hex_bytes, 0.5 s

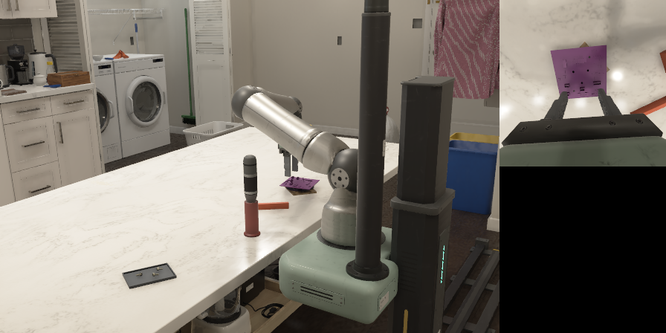R 131 535 1794, 0 100 0, -43 0 -90, 58. Base. Camera 604, -1 28 96, 100 3 0

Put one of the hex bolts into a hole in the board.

7B39156D98008026FA78B800800800
